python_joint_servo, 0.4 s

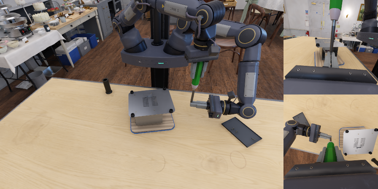R joints -51 77 -3 33 -10 86 31, 462 260 300, 0 0 -100, 36 -93 0, 27. L joints 47 75 10 64 37 95 35, 461 266 129, 0 -100 0, -100 0 0, 2. Torso joints 594. Camera 1000 199 657, -71 -25 -66, -26 96 -8
right.servo_j([-0.890, 1.340, -0.051, 0.570, -0.175, 1.504, 0.542])
right.gripper.move(0.027)
left.servo_j([0.826, 1.301, 0.183, 1.121, 0.641, 1.660, 0.604])
left.gripper.move(0.002)
torso.move(0.594)

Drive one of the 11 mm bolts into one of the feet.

right.servo_j([-0.892, 1.335, -0.052, 0.574, -0.178, 1.501, 0.543])
right.gripper.move(0.000)
left.servo_j([0.827, 1.302, 0.185, 1.120, 0.640, 1.660, 0.597])
left.gripper.move(0.017)
